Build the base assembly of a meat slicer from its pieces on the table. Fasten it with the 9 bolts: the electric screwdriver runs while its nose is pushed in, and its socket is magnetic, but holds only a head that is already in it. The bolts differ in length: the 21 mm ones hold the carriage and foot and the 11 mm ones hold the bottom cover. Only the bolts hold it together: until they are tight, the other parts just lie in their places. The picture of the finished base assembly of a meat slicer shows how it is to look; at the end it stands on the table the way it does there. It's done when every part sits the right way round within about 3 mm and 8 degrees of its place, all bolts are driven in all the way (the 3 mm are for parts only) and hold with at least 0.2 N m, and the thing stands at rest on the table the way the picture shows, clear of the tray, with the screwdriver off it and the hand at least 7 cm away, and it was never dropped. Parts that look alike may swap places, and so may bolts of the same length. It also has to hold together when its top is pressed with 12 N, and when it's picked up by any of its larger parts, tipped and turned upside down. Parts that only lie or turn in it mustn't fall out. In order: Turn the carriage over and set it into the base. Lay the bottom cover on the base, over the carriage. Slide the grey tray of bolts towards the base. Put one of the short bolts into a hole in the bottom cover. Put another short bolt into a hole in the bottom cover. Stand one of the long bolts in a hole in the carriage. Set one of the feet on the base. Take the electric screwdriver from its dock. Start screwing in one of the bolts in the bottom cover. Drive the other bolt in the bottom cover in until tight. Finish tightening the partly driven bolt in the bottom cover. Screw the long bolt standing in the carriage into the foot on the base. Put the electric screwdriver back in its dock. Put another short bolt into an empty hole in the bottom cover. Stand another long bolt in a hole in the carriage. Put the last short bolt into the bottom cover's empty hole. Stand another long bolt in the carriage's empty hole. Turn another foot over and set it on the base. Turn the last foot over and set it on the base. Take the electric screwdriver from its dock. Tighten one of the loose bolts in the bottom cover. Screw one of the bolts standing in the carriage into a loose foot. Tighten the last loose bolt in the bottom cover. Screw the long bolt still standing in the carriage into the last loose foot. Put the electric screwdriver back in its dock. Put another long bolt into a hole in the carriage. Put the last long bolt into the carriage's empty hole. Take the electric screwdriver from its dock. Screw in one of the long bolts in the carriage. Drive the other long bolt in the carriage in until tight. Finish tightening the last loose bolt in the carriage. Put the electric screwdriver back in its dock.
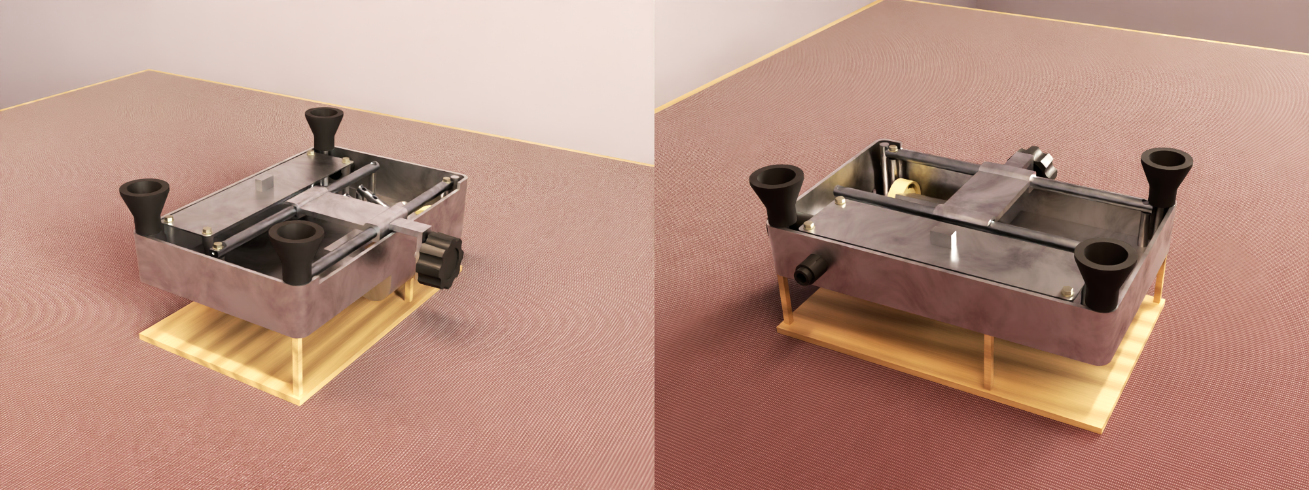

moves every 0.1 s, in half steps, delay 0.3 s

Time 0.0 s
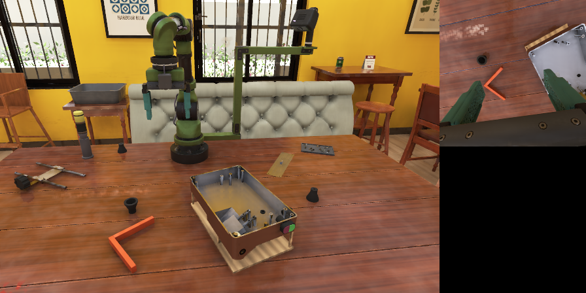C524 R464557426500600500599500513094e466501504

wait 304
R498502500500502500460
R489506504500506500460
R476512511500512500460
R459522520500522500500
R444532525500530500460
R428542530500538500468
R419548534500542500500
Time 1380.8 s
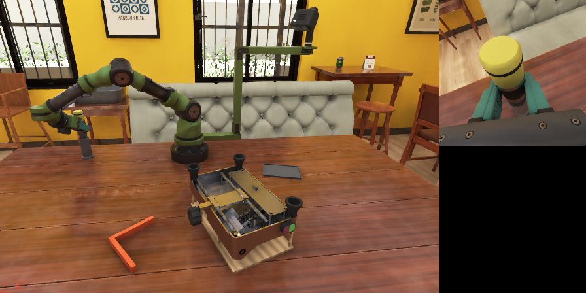C524 R354599513511556582599500487037e417534475

hold
hold
hold
hold
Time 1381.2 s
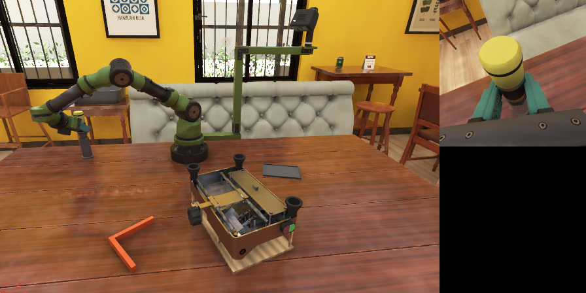C524 R354599513511556582599500487040e417534475

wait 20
R499496496
R499490486
R497482472
R494470458
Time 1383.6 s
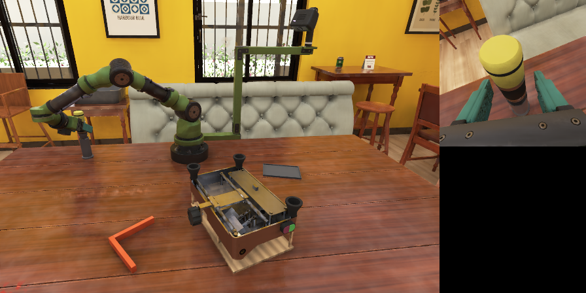C524 R354600513511556582599500487066e417534475

R493458452
R494452458
R498454470
R499466486
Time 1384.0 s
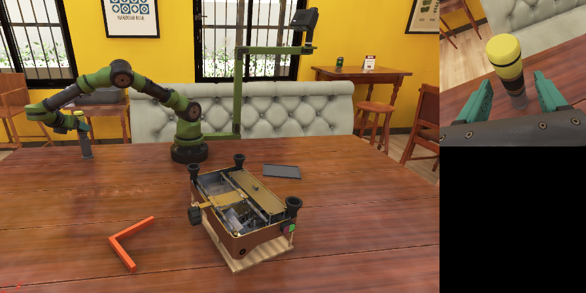C524 R353595507511556582599500487066e418535474

R499478496
hold
hold
hold
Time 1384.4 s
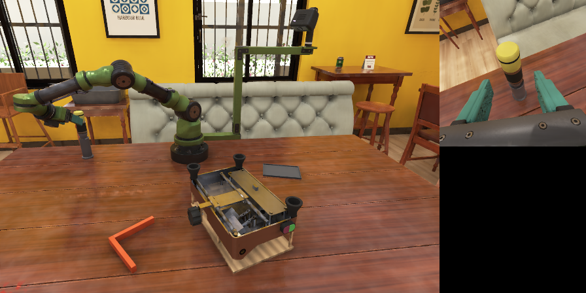C524 R352586500511556582599500487066e419535472

hold
hold
hold
hold
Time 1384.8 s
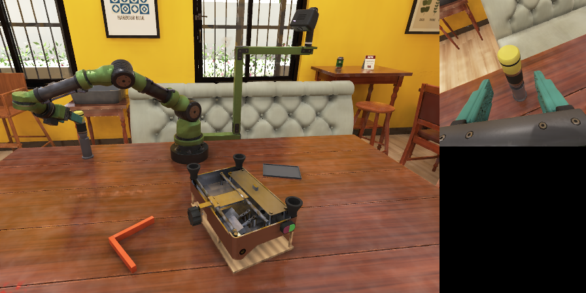C524 R352585500511556582599500487066e419535472

hold
hold
hold
hold
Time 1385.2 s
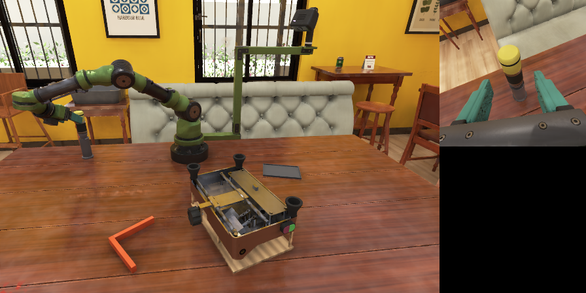C524 R352585500511556582599500487066e419535472

hold
hold
hold
hold
